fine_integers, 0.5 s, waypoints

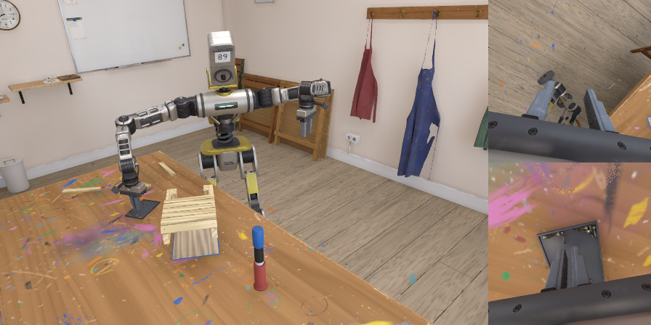R 417 -484 39, 0 0 -100, -51 -86 0, 9. L 380 332 283, 0 0 -100, 69 -72 0, 46. Base. Camera 1863 -213 868, -90 15 -42, 19 98 -6
41717,-48363,3861,-30273,8337,78,874,37974,33204,28277,29138,11704,-27,4589,0,0,0

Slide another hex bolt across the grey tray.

44581,-49297,4171,-30307,8347,23,937,37964,33211,28283,29136,11706,-32,4589,-2,0,-1
